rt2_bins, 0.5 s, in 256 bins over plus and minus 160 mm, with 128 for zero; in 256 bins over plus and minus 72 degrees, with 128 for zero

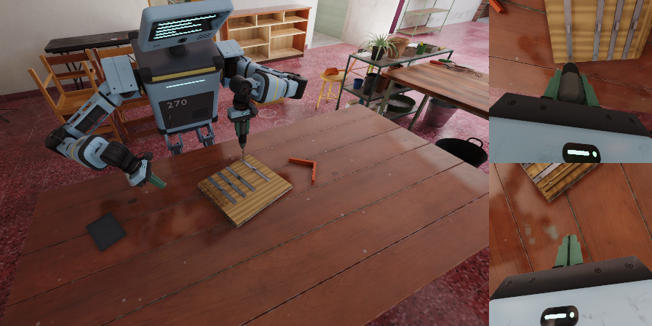R 447 -218 95, 15 53 -84, 98 -16 7, 2. L 377 170 188, 3 -1 -100, 0 -100 1, 34. Base. Camera 1179 -157 766, -70 29 -66, 40 91 -3

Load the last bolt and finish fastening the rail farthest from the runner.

0 108 182 136 145 131 120 254 128 128 127 128 128 128 255 128 128 128
